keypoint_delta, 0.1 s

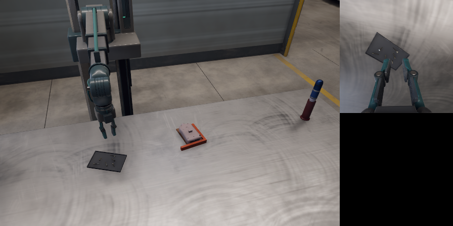R -247 757 831, 1 100 1, 88 -1 48, 26. Base. Camera 888, 1 62 79, 100 -1 0

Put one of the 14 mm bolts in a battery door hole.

R495502497505501492494501508 B500500500
